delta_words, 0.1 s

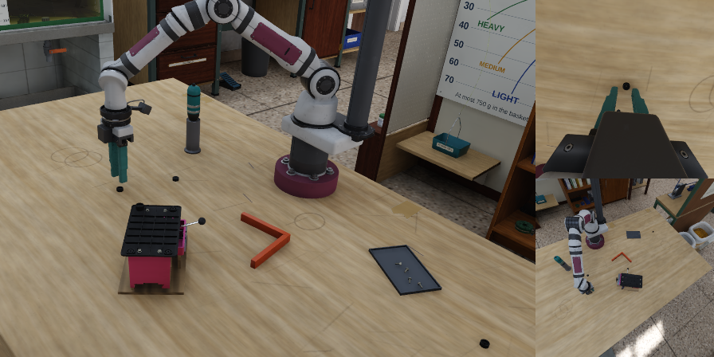R -301 651 1120, 0 100 -1, -70 1 72, 26. Camera 699, 5 49 87, 100 -9 0

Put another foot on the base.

R left 1 down 10 away 3 tipaway 1 cw 1
